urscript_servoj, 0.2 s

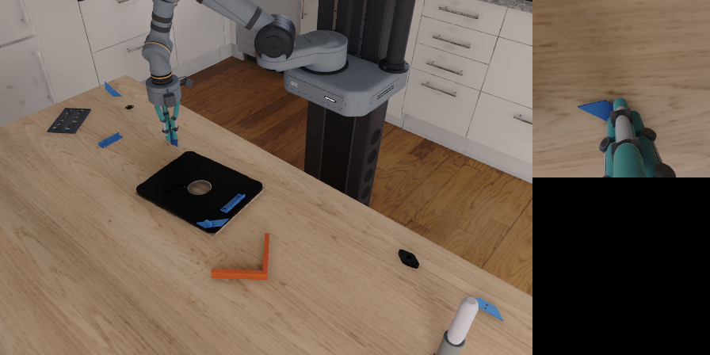R joints 22 32 48 115 -4 19 -98, 406 -332 778, 1 0 -100, 62 -79 1, 10. Torso joints 744. Base. Camera 1124 755 1651, -56 -52 -64, -68 74 0
servoj([0.3879, 0.5548, 0.8391, 2.0135, -0.0660, 0.3271, -1.7052])
rq_move(235)
set_torso([0.744])
set_base([0.000, 0.000, 0.0000])

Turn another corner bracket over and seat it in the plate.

servoj([0.3923, 0.5487, 0.7944, 2.0240, -0.0773, 0.3669, -1.7127])
rq_move(240)
